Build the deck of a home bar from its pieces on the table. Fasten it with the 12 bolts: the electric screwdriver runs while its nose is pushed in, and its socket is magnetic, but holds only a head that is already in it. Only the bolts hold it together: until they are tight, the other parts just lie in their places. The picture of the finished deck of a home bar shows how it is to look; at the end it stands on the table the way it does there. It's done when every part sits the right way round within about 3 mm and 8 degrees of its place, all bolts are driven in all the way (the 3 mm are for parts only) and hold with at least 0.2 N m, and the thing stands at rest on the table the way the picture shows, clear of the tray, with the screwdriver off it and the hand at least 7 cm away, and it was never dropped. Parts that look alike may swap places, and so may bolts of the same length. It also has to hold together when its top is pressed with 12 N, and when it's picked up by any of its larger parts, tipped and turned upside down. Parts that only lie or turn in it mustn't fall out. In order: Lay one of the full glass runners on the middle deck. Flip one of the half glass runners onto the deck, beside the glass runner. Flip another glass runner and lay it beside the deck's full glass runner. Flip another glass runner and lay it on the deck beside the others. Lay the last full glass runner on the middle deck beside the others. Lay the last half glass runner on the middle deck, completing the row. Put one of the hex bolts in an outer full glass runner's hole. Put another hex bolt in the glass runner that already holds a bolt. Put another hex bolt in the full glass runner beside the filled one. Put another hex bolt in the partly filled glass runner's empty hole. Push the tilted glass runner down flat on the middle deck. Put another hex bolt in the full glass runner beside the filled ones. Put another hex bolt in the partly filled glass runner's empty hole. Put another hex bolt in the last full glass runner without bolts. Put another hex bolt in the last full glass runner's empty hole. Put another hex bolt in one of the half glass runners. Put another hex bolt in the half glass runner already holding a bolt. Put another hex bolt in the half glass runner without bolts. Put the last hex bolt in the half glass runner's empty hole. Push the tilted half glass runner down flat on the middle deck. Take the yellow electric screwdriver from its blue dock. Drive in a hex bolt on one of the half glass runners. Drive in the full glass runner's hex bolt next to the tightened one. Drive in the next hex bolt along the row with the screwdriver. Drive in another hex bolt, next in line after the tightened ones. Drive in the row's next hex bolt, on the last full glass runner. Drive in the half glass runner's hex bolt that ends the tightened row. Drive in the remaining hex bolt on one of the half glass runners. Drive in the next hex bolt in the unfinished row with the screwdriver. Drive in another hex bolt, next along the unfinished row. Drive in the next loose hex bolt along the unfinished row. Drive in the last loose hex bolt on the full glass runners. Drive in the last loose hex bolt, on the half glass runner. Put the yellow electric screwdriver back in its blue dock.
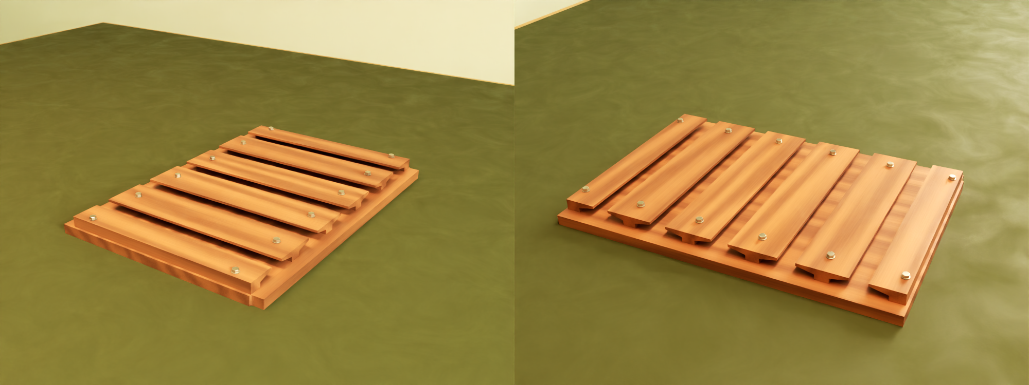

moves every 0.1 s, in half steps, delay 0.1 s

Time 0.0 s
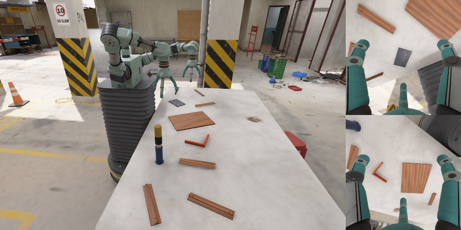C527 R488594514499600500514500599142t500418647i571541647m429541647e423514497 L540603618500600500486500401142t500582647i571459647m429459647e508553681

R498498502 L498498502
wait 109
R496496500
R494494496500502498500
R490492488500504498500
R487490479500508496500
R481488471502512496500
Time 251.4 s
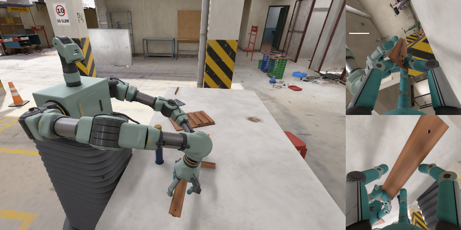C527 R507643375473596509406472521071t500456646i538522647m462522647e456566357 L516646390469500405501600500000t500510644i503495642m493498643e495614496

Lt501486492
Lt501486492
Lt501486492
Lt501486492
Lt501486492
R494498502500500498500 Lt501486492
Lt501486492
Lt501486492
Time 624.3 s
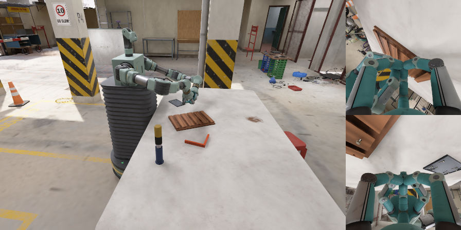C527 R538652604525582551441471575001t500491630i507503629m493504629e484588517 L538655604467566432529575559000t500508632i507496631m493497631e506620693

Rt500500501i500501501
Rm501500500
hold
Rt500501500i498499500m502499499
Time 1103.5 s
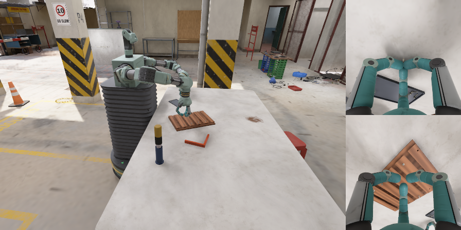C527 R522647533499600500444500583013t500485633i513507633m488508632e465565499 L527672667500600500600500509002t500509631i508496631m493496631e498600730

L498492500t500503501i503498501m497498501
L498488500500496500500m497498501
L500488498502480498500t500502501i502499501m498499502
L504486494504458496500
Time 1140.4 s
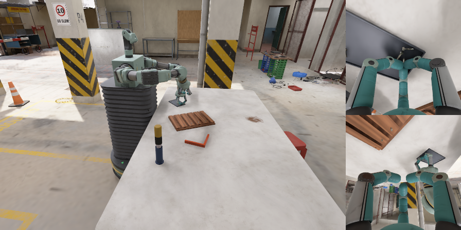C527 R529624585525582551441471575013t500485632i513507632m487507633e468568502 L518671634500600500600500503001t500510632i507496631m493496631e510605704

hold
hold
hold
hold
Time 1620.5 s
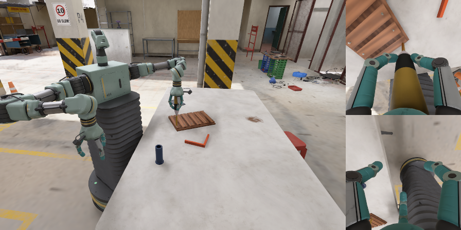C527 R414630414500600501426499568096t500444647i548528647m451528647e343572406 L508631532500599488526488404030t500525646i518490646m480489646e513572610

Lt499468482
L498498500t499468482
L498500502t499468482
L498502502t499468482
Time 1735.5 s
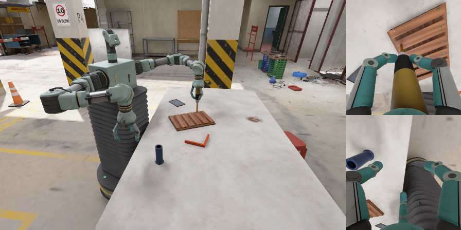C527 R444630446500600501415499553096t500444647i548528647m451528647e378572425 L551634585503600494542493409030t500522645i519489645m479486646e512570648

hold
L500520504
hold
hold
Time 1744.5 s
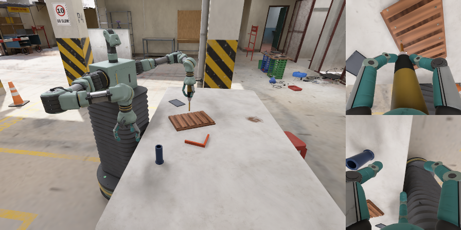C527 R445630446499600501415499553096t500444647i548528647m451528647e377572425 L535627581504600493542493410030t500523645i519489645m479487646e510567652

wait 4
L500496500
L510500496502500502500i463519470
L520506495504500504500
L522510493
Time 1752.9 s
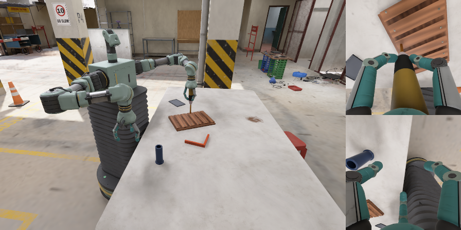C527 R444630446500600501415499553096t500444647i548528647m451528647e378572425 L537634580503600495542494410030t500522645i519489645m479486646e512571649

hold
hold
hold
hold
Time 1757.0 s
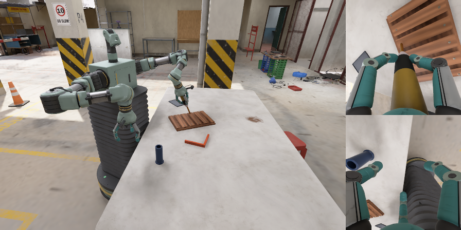C527 R445630446499600501415499553096t500444647i548528647m451528647e377572425 L525636569535590526543510410030t500523645i519490645m480486646e518561619

L504464510485500515500
L501460518479500519500
L495462522475500525500
L489466528471500529500
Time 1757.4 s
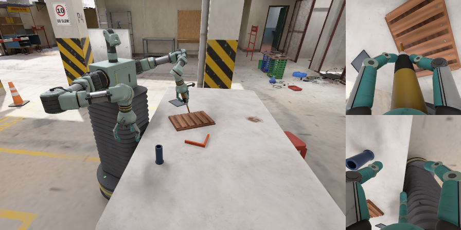C527 R445630446500600501415499553096t500444647i548528647m451528647e377572425 L525631570528594519542506409030t500523645i519490645m480486646e517560625

L481474531469500533500
L479478531469500533500
L479482529469500531500
L483486525475500525500
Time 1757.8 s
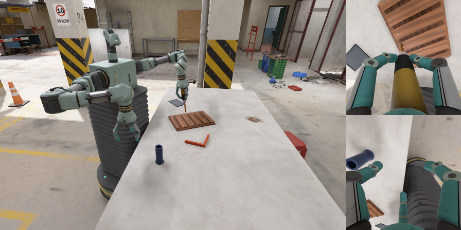C527 R445630446500600501415499553096t500444647i548528647m451528647e377572425 L522628574510599502542498409030t500523645i519490645m480486646e513564643

L487490520481500519500
L492494512488500512500
hold
hold
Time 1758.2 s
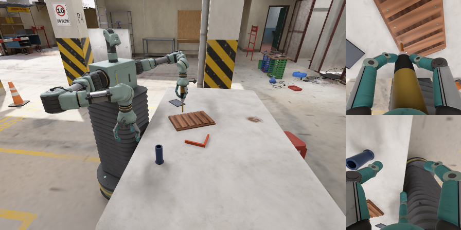C527 R445630446500600501415499553096t500444647i548528647m451528647e377572425 L521627576502600494542493409030t500523645i519490645m480486646e511567649

hold
hold
L498494502
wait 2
Lm538526468
hold
L502498500502500500500
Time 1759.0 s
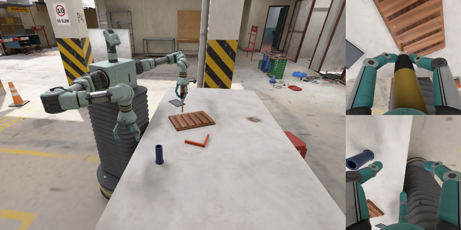C527 R445630446500600501415499553096t500444647i548528647m451528647e377572425 L521627576501600493542493410030t500523645i519490645m480486646e511567650

L514502499504500500500
L522508497506500502500
L520510497506500502500
L512510496
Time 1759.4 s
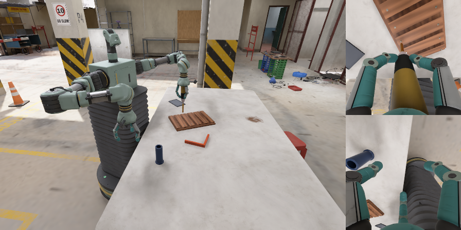C527 R445630446500600501415499553096t500444647i548528647m451528647e377572425 L522628576501600494542494410030t500523645i519490645m479486646e511567649

L504506498
hold
hold
hold
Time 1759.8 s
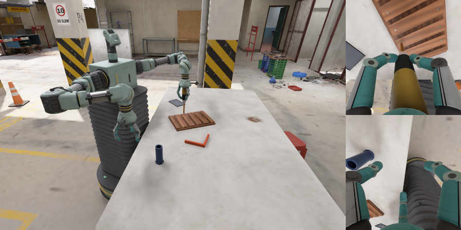C527 R445630446499600501415499553096t500444647i548528647m451528647e377572425 L524630575500600496542497409030t500523645i519490645m479486646e512568647

hold
L498496500
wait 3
L498496502
L498498502
L498500502i463519471
L498502502
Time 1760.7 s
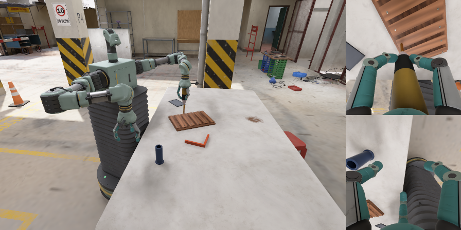C527 R445630446500600501415499553096t500444647i548528647m451528647e377572425 L524630575500600496542496409030t500523645i519490645m479486646e512568647

hold
L498498504
hold
L496498506
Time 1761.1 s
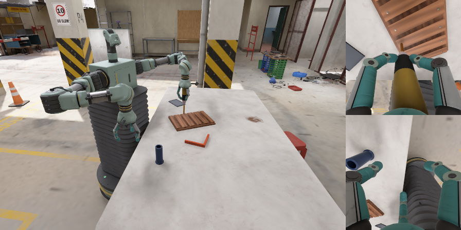C527 R445630446500600501415499553096t500444647i548528647m451528647e377572425 L524631575500600496542496409030t500523645i519490645m479486646e512568647

L496498506
L496498506
L496498506
L496498506
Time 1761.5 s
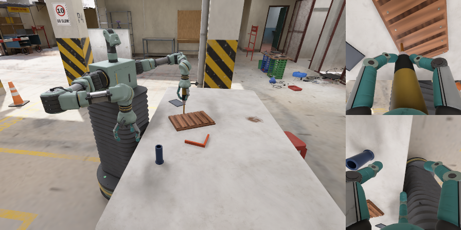C527 R445630446500600501415499553096t500444647i548528647m451528647e377572425 L524631576501600496542496409030t500523645i519490645m479487646e512568648

hold
L498500506
L498502504500500500500m538525468
L498504504
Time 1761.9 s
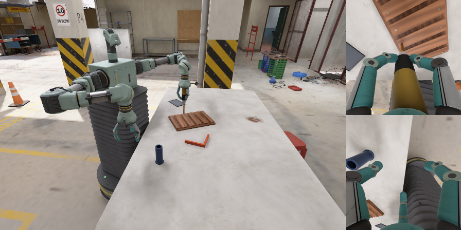C527 R445630446500600501415499553096t500444647i548528647m451528647e377572425 L524631576501600496542496409030t500523645i519490645m479487646e512568648

L498506502500500500500
L498506502498500500500
L498506502
L498506502
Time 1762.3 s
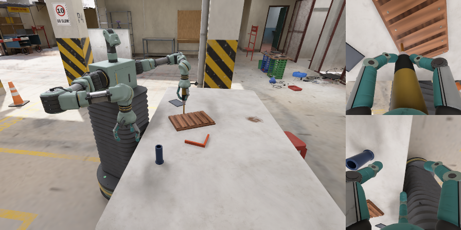C527 R445630446500600501415499553096t500444647i548528647m451528647e377572425 L524631576501600495542495409030t500523645i519490645m479487646e511569649

L498506502
hold
L498506502
L498506500
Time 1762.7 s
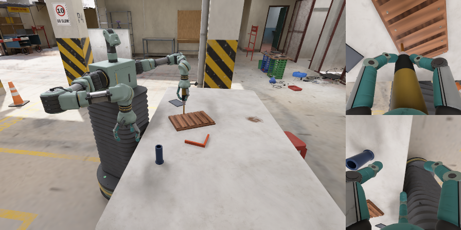C527 R445630446500600501415499553096t500444647i548528647m451528647e377572425 L524632576502600494542494410030t500523645i519490645m479487646e511570649

L500508500
hold
L500508502
L498508502
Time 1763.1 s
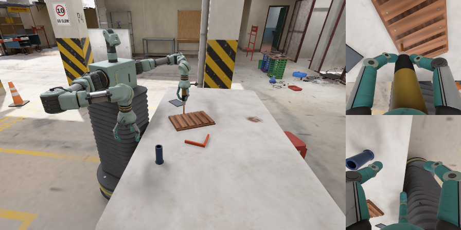C527 R445630446500600501415499553096t500444647i548528647m451528647e377572425 L524632576502600494542494410030t500523645i519490645m479487646e511570649

L498510502
hold
hold
L498510502
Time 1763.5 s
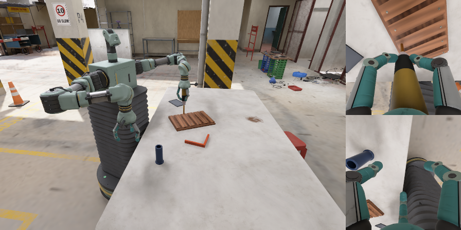C527 R445630446500600501415499553096t500444647i548528647m451528647e377572425 L524633576502600494542494410030t500523645i519490645m479487646e511570649

hold
hold
hold
hold
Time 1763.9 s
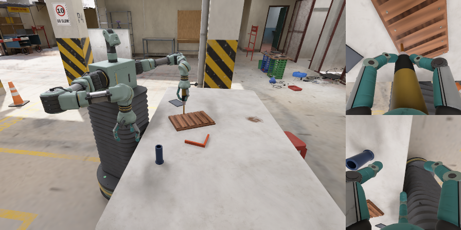C527 R445630446500600501415499553096t500444647i548528647m451528647e377572425 L524633576502600494542494410030t500523645i519490645m479487646e512570649

hold
hold
hold
hold
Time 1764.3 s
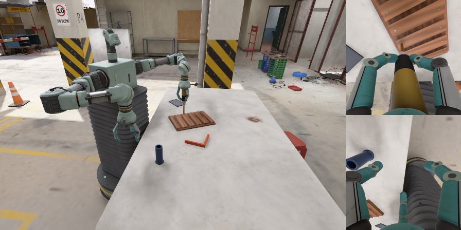C527 R445630446500600501415499553096t500444647i548528647m451528647e377572425 L524633576502600494542494410030t500523645i519490645m479487646e512570649

hold
hold
hold
hold
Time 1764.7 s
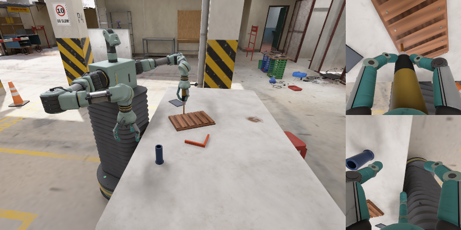C527 R445630446500600501415499553096t500444647i548528647m451528647e377572425 L524633576502600494542494410030t500523645i519490645m479487646e512570649

L500510504
L500514504
L500518504
L500520502
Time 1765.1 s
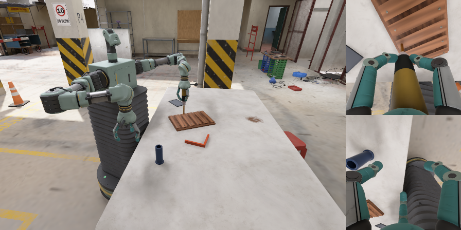C527 R445630446500600501415499553096t500444647i548528647m451528647e377572425 L524633576502600494542494410030t500523645i519490645m479487646e512570649

L500522502
Li464520471m539524469
hold
L500522504
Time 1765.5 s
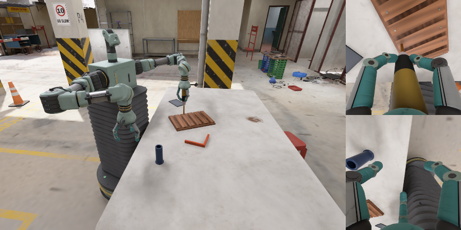C527 R444630446500600501415499553096t500444647i548528647m451528647e378572425 L524633576502600494542494410030t500523645i519490645m479486646e512570649

L500522504
hold
L500524504
hold
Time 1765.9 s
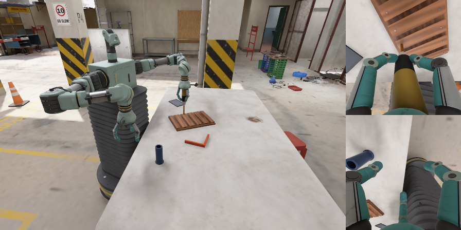C527 R444630446500600501415499553096t500444647i548528647m451528647e378572425 L524633576501600494542494410030t500523645i519490645m479486646e512570649

hold
hold
hold
hold
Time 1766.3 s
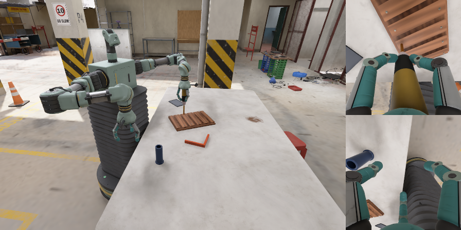C527 R444630446500600501415499553096t500444647i548528647m451528647e378572425 L524634576501600494542494410030t500523645i519490645m479486646e512571649

hold
L500524504
hold
hold
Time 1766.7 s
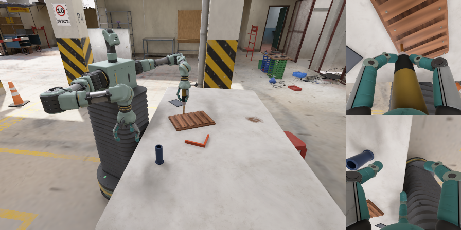C527 R444630446500600501415499553096t500444647i548528647m451528647e378572425 L524634576501600494542494410030t500523645i519490645m479486646e512571649

hold
hold
hold
hold
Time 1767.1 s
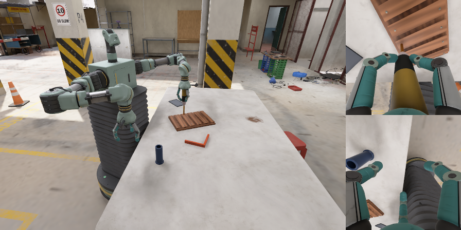C527 R444630446500600501415499553096t500444647i548528647m451528647e378572425 L524634576501600494542494410030t500523645i519490645m479486646e512571649

hold
hold
hold
L498522504
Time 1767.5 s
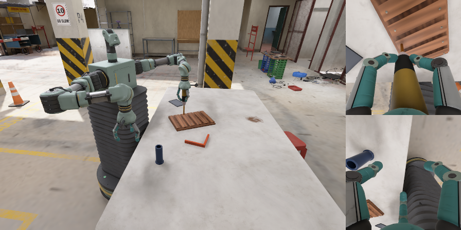C527 R444630446500600501415499553096t500444647i548528647m451528647e378572425 L524634576501600494542494410030t500523645i519490645m479486646e512571649

hold
hold
L500522504
hold
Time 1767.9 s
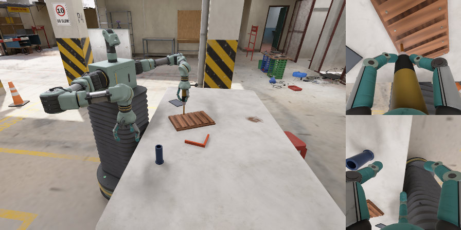C527 R444630446500600501415499553096t500444647i548528647m451528647e378572425 L524634576501600494542494410030t500523645i519490645m480486646e512571649

hold
hold
hold
hold
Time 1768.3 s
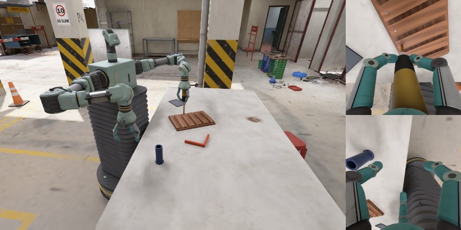C527 R444630446500600501415499553096t500444647i548528647m451528647e378572425 L524634576502600494543494410030t500523645i519489645m479487646e512571649

hold
hold
hold
hold
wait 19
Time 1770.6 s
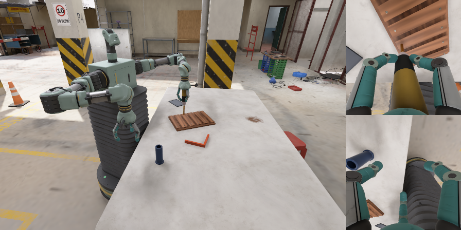C527 R444630446500600501415499553096t500444647i548528647m451528647e378572425 L524634576501600494542494410030t500523645i519489645m479487646e512571649

hold
hold
hold
hold
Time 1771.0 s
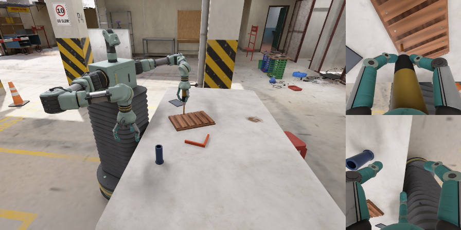C527 R444630446500600501415499553096t500444647i548528647m451528647e378572425 L524634576501600494542494410030t500523645i519489645m479487646e512571649

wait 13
L494516500502500498500
L488506494506500492500
L481502485513500486500
L473500475519500479500
L465500469525500475500
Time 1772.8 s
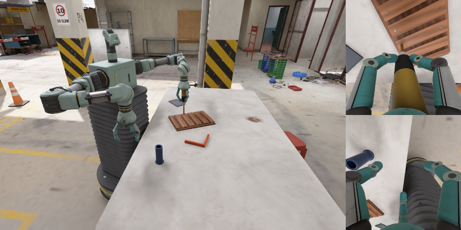C527 R445630446499600501415499553096t500444647i548528647m451528647e378572425 L523634575505600498542496409030t500523645i519490645m479487646e513569644

L459502462529500471500
L457504462529500469500
L457508464529500467500
L461510467527502471500
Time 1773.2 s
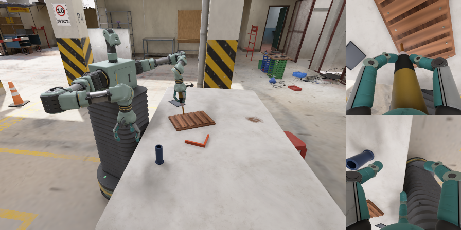C527 R445630446500600501415499553096t500444647i548528647m451528647e377572425 L518634570517598511542502409030t500523645i519490645m480486646e516565633

L467510471523502475500
L473506477519500481500
L481500483513500486500
L488492490m538525468
